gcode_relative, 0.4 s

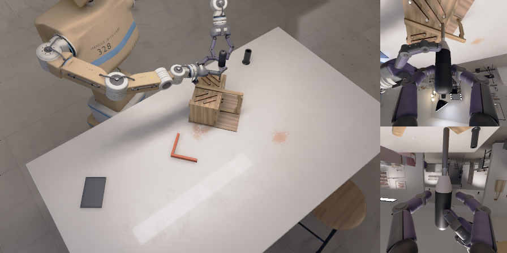R 572 197 1063, 49 85 -19, -87 50 1, 50, tips 0 -34 146, 0 33 147. L 573 205 1097, 42 -49 -77, 75 67 -1, 28, tips 0 22 145, 0 -23 146. Base. Camera 996 -780 2135, -28 47 -84, 85 52 0

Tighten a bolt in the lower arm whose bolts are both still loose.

T1 G91 G1 X-3.1 Y11.2 Z-4.8 A0.0 B0.0 C0.0 S50.1
T2 G91 G1 X-3.7 Y10.6 Z-4.5 A-0.1 B0.1 C-0.2 S12.9
